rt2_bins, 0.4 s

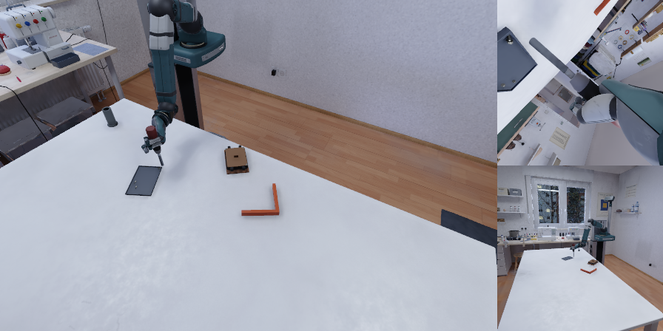R 281 -653 154, -27 -96 -2, 96 -27 7, 0, tips 35 65 102, 21 40 65, 6 40 64. Base. Camera 942 -1101 780, -31 63 -71, 89 46 2

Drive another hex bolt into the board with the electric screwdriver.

0 119 116 123 127 129 123 255 128 128 128 128 128 128 128 128 128 128 128 128
